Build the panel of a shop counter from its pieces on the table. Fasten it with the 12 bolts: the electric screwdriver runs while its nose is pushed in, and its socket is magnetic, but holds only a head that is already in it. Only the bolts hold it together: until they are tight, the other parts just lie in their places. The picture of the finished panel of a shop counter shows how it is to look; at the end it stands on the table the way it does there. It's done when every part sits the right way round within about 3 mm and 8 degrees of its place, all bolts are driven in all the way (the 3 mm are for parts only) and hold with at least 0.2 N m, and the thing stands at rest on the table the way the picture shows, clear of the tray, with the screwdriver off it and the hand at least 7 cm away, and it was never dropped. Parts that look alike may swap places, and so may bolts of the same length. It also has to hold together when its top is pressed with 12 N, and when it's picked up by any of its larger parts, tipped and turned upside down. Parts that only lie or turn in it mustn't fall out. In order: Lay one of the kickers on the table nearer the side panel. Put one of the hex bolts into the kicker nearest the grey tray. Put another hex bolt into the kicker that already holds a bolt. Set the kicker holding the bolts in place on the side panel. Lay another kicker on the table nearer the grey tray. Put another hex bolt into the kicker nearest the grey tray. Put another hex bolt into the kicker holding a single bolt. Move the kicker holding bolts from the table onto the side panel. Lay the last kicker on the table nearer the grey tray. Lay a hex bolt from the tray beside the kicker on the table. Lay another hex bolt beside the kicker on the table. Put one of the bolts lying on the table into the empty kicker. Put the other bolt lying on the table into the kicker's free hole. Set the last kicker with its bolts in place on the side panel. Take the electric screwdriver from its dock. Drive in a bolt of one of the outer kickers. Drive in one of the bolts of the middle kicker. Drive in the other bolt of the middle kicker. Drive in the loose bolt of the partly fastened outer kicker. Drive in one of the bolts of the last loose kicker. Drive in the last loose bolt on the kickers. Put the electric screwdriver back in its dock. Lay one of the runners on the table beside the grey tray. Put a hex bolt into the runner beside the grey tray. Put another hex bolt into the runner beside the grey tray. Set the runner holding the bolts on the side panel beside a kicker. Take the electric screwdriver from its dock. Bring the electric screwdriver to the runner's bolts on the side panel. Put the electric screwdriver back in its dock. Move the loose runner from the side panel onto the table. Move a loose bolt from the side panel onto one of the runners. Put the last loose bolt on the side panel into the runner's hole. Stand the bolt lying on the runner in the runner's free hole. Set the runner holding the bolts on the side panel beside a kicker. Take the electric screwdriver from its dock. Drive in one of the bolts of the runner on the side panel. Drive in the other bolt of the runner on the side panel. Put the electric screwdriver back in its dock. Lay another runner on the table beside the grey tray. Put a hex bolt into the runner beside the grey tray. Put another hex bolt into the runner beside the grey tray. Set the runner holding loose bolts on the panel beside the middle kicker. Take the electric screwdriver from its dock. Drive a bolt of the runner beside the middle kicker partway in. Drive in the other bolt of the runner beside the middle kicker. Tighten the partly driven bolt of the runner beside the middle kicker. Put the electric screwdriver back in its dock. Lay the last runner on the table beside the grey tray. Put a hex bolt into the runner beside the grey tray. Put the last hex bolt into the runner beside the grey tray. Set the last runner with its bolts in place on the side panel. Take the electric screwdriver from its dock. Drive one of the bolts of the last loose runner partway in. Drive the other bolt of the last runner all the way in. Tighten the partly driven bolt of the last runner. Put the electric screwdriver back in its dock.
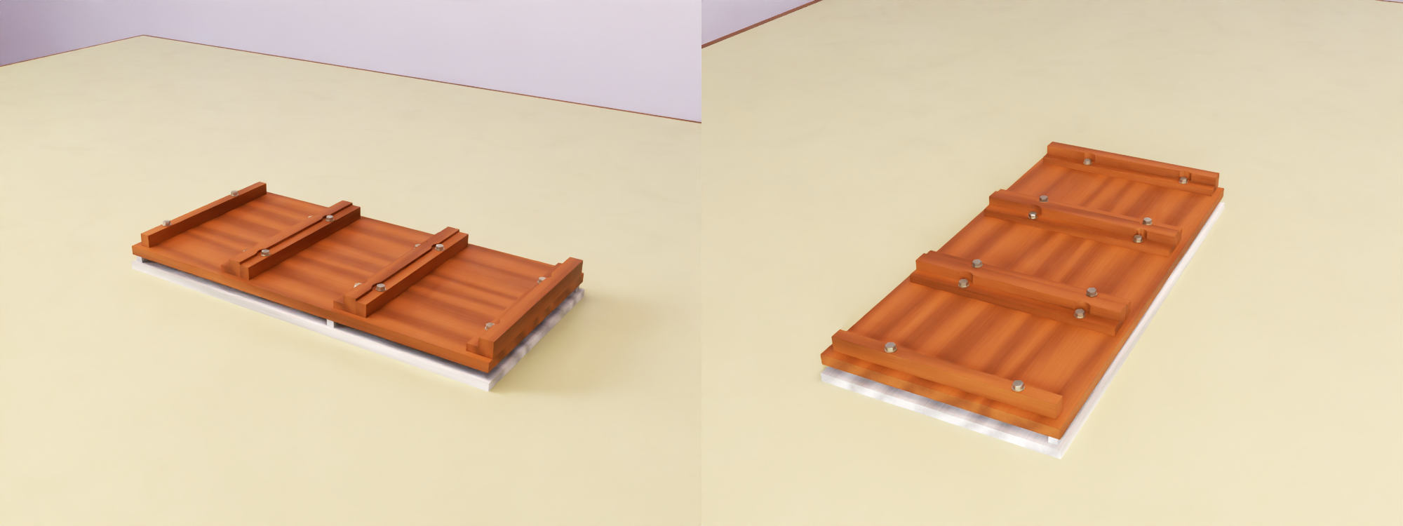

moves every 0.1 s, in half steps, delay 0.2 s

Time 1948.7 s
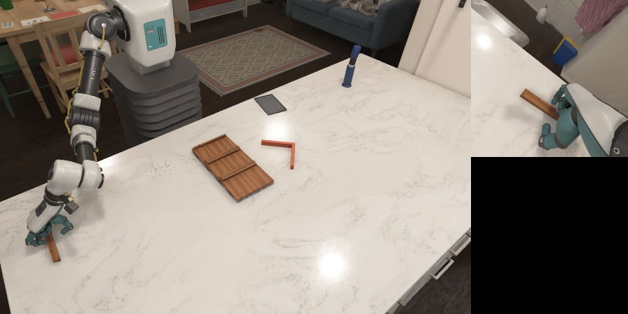C542 R364707387501600501418502442027t516518606i516576608m506543574r490540566l479539560e366665481

R504502505500500500500
R506498508
R509494509
R507494510
R506492508
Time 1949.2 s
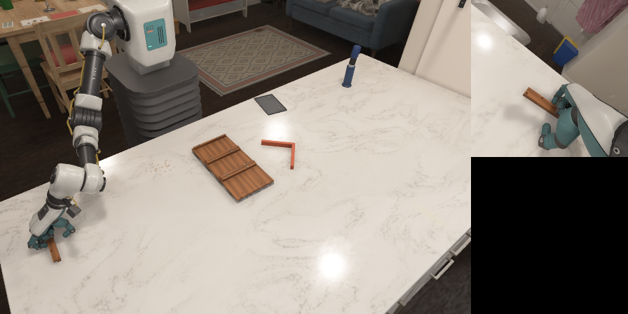C542 R365708388501600501418502442027t516518606i516576608m506543574r490540566l479539560e367666482

R506492508
R509492509
R509492509
R511492508
R509494509
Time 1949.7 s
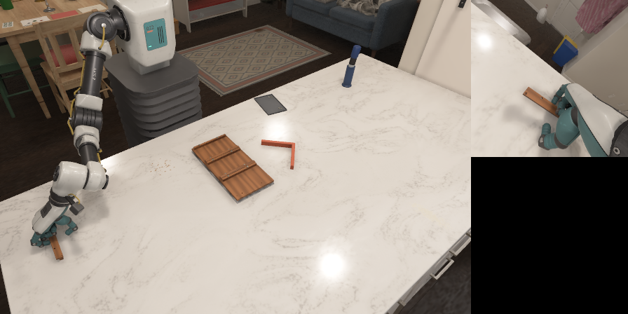C542 R367707389501600501418502442027t516518606i516576608m506543574r490540566l479539560e367667483

R509494509
R509494509
R509492509
R509492509
R505484506
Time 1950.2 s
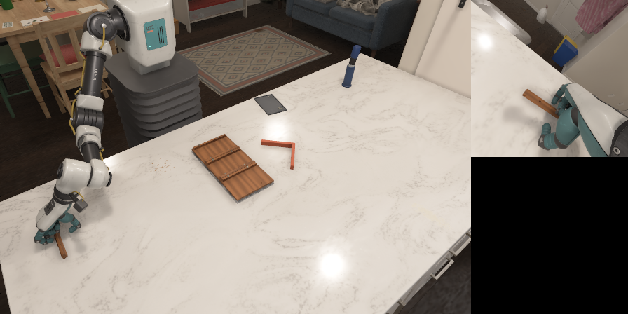C542 R369707391501600501418502442027t516518606i516576608m506543574r490540566l479539560e367668483

R504478505
R500476504
R498480510t500505500i500495500
R495482522
R491480542t501504500i501495500
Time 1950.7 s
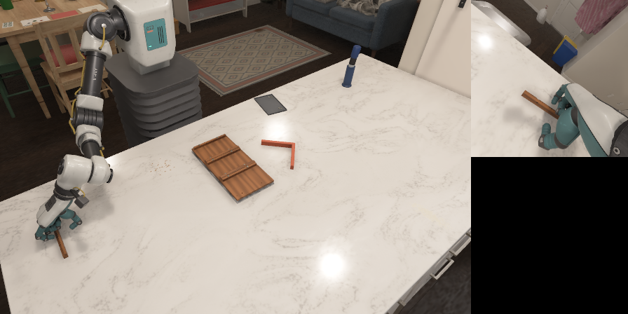C542 R369703392501600501418502442026t516519606i516575608m506543574r490540566l479539560e366668484

R487480563498500501500i501495500
R486484579i501495500
R487490581499500503500t500501500
R488492569t500503500
R494494549t500504500
